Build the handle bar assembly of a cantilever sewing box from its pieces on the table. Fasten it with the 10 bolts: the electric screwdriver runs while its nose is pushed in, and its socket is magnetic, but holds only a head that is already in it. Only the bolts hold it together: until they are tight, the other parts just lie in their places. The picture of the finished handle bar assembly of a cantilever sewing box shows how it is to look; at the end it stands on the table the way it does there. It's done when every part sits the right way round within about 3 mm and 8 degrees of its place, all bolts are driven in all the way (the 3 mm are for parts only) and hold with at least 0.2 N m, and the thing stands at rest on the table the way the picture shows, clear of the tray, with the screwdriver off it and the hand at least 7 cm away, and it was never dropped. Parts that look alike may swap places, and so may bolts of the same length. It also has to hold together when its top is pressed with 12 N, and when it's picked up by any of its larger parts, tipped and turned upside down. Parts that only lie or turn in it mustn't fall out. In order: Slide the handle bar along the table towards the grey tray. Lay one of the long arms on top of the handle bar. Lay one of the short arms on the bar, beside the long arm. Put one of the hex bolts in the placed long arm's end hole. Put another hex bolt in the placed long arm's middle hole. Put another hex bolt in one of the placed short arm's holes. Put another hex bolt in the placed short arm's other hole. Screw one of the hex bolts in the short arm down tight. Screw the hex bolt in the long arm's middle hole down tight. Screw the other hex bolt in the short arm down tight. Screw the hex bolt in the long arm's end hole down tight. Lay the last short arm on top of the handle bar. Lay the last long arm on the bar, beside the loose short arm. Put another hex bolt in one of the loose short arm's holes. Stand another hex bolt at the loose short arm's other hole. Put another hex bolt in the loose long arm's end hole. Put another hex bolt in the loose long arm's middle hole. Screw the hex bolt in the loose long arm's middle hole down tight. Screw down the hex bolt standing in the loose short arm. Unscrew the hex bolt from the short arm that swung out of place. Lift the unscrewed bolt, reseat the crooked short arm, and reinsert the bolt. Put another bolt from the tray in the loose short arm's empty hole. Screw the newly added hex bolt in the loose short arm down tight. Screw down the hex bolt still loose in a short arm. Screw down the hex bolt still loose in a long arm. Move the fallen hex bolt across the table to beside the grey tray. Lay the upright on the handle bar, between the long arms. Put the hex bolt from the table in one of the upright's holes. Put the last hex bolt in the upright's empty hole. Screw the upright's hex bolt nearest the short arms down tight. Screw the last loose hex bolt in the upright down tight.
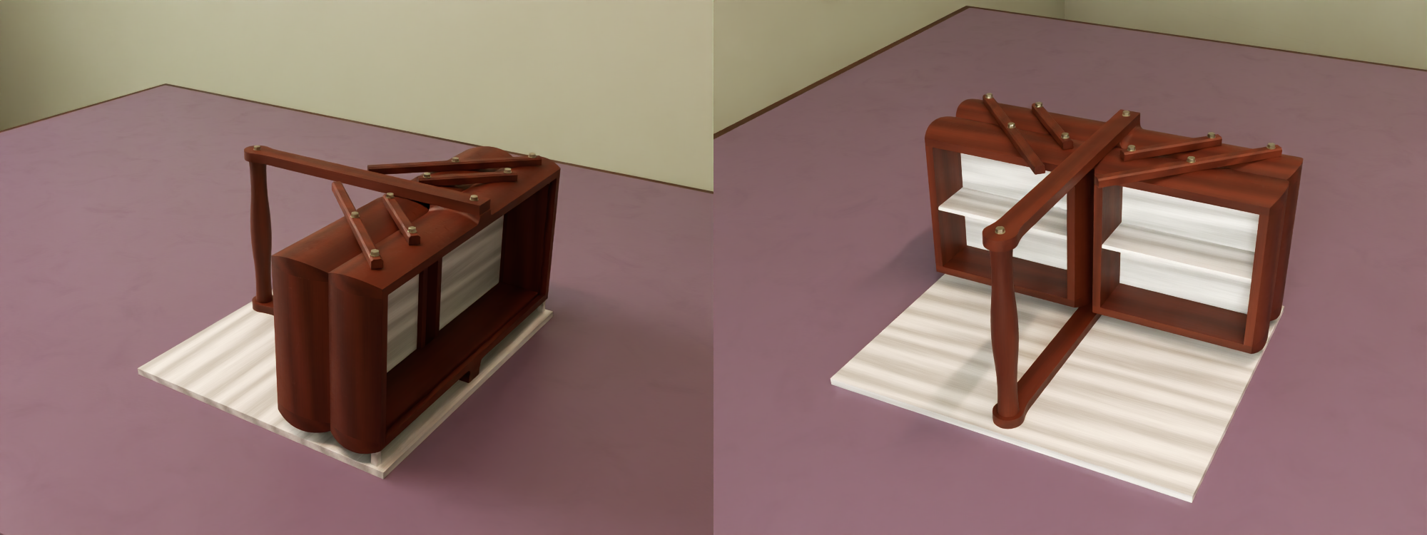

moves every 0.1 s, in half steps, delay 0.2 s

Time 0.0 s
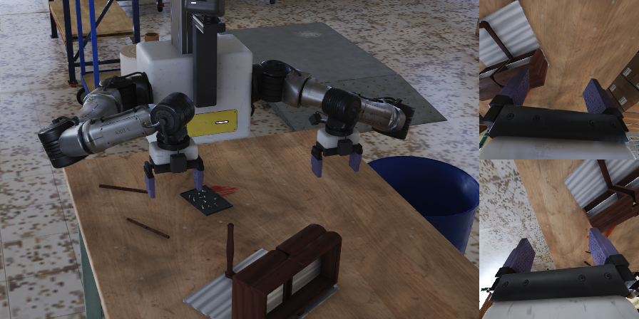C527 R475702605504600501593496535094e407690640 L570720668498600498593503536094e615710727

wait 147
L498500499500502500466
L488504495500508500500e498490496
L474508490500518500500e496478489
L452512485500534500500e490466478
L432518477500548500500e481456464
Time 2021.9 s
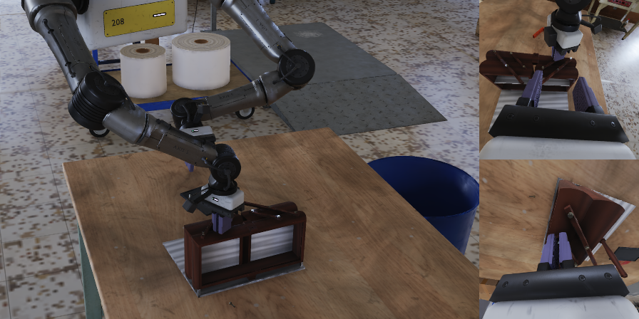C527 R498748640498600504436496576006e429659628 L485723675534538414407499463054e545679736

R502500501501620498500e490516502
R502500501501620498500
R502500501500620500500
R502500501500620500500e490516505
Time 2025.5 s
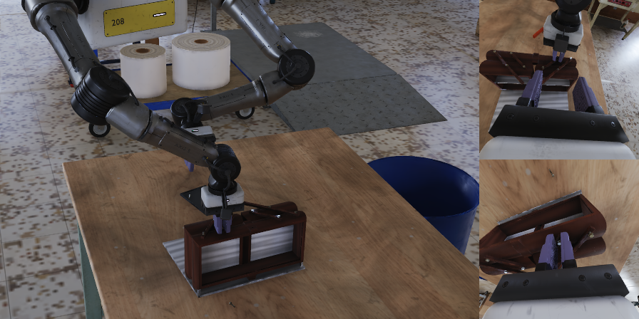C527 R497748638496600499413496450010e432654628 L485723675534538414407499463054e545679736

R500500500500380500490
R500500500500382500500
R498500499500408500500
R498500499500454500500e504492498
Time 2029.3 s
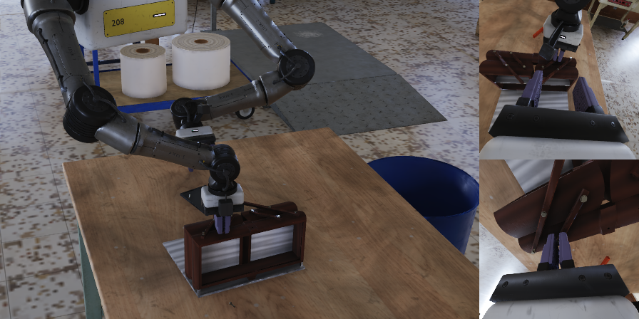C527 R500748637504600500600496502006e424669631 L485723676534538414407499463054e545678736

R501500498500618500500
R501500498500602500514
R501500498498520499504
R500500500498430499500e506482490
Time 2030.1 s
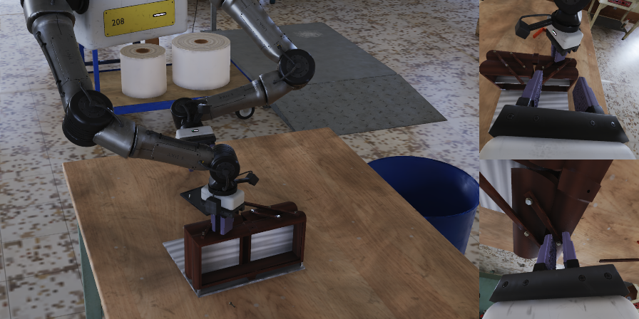C527 R500749637504600498596495474010e423670632 L485723675534538414407499463054e545679736

R502498501500380500500
R502500501502380501500e514478493
R502500501500380500500
R501498498500382500500
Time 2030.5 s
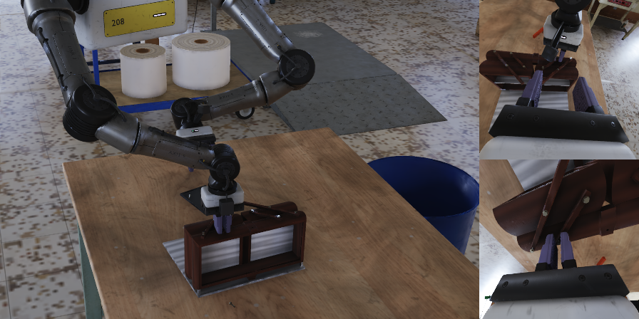C527 R500748639504600502580495560010e425665630 L485723676534538414407499463054e545679736

R500500500500382500500e512482495
R500500500500380500500
R500500500500380500500
R497500500499382502500e511482496
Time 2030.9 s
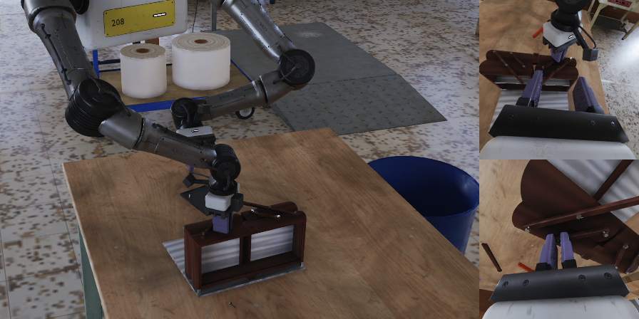C527 R500748640502600504515495599010e427661629 L485723676534538414407499463054e545679736

R499500502500382500500
R501498498500380500500
R500500497500380500500e510486498
R500500500500382500500
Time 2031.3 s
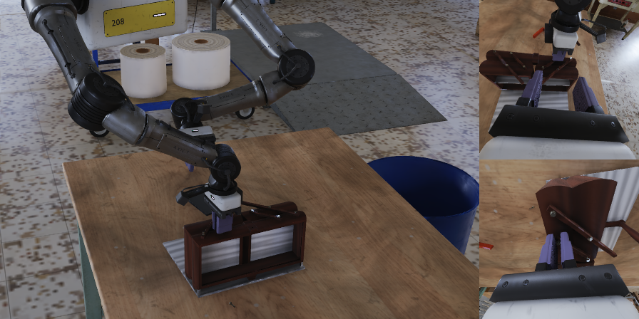C527 R498748640498600503424496565010e429658628 L485723675534538414407499463054e545679736

R500500500500382500500
R500500500500380500500e508486499
R500500500500380500500
R500498500500380500500
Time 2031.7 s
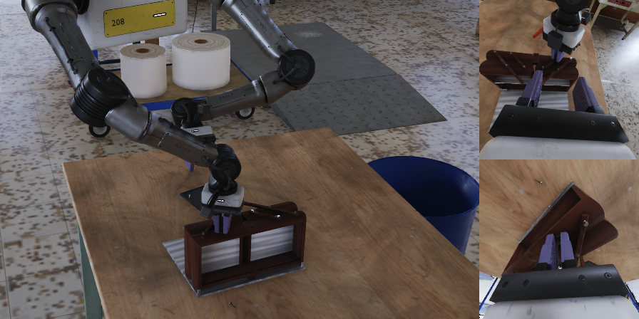C527 R497748639496600501400496493010e431655628 L485723676534538414407499463054e545679736

R500500500500382500500e507488498
R500500500500382500490
R500500500500380500500
R500500500500388500500e507490501
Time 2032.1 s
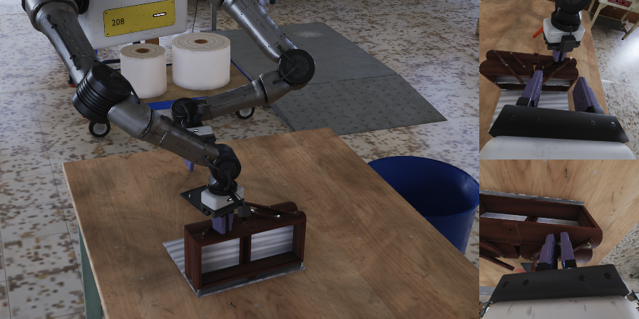C527 R497748637498600497453496412010e433653628 L485723676534538414407499463054e545679736

R500500500500430500500
hold
hold
R500500500500500500500
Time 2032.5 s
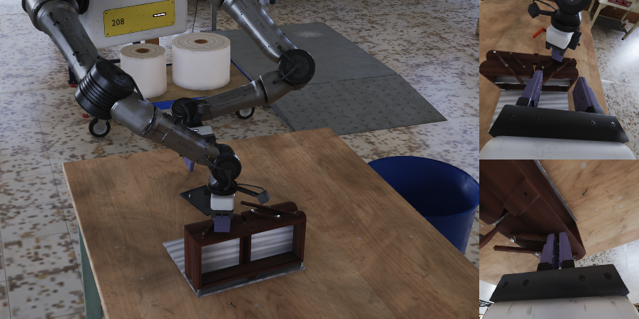C527 R498748637500600496505496400006e434652628 L485723675534538414407499463054e545679736

hold
hold
hold
hold
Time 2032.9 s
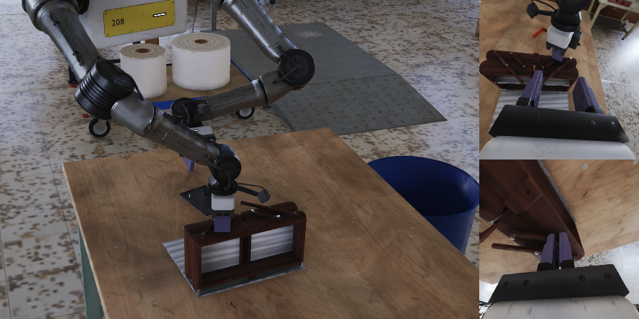C527 R498748637500600496505496400006e434652628 L485723676534538414407499463054e545679736

hold
hold
hold
R500500500500526500500
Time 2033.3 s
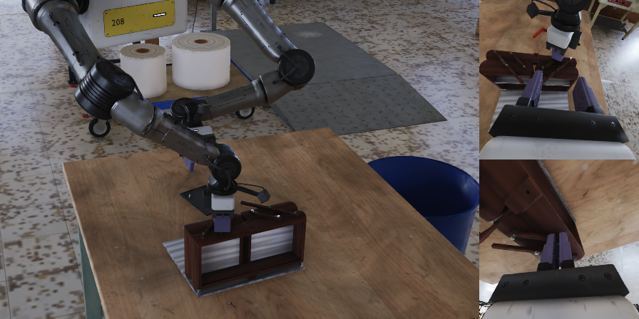C527 R498748637500600496505496400006e434652628 L485723676534538414407499463054e545679736

R500500500500574500500
R500500500500608500500e494506500
R502500501500618500500
R502500501500620500500
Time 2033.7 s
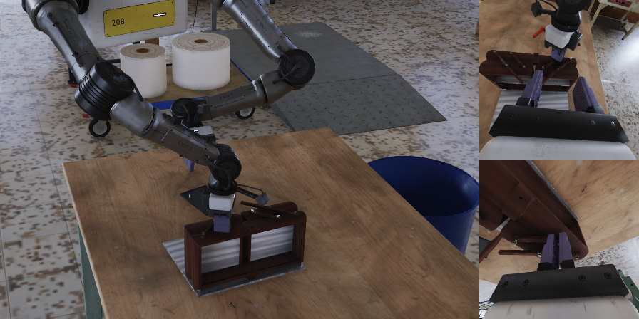C527 R497748637498600496469496405006e433653628 L485723675534538414407499463054e545679736

R502500501500620500500e493508499
R502500501501618498500
R502500501500618500500
R502500501500620500500e493508502
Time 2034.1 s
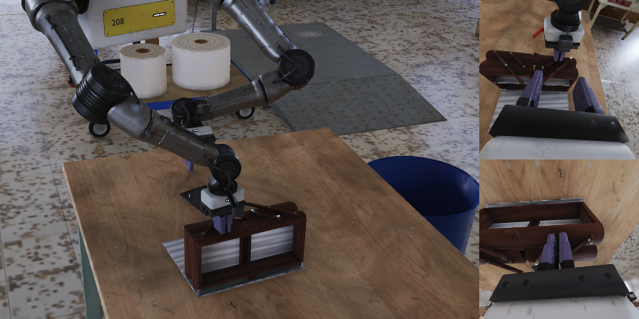C527 R497748639496600500403496475006e431655628 L485723675534538414407499463054e545679736

R502500501500620500500
R502500501501620498500
R502500501501618498500e492512501
R502500501500618500500
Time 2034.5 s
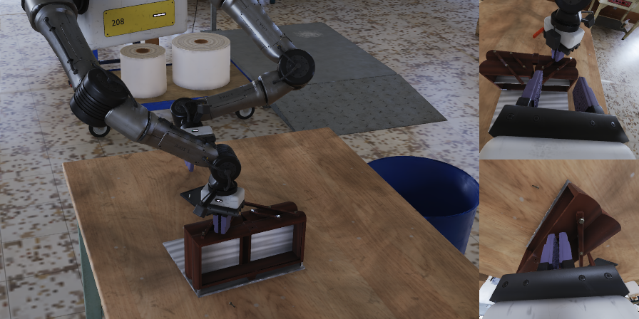C527 R498748640497600503421496561006e429658628 L485723675534538414407499463054e545679736

R502500501500620500500
R503500500501620498500e490514502
R503500500501620498500
R503500500500620500500
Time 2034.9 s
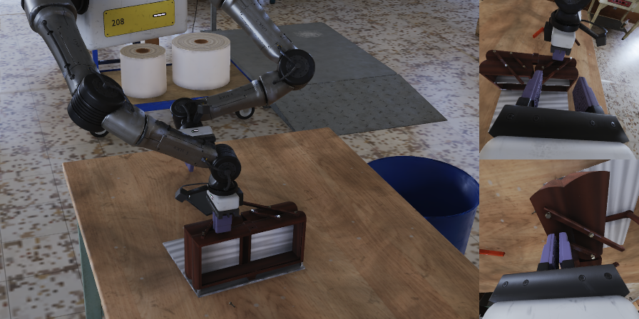C527 R499748640500600504486496599006e428661628 L485723676534538414407499463054e545679736

R503500500498618499500e490516505
R503500500498618499500
R503500500501620498500
R503500500501620498500e489518506
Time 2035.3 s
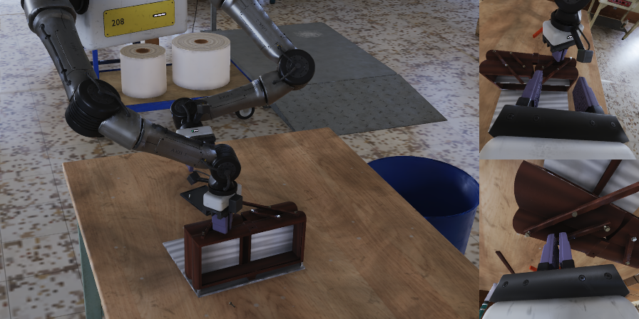C527 R500748639503600502568496573006e426664630 L485723676534538414407499463054e545679736

R503500500498618499500
R503500500498620499500
R503500500500620497500e491520508
R501500498501620498500
